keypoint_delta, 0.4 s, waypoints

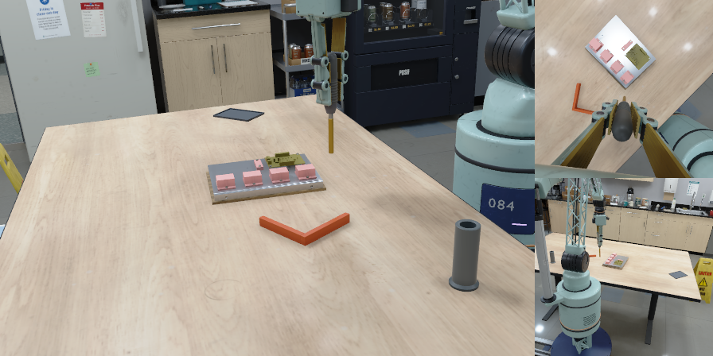R 114 311 1231, -1 100 1, 67 0 74, 31. Base. Camera 550, -2 38 93, 100 6 0

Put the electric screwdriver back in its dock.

R555480356524500516484500471 B500500500
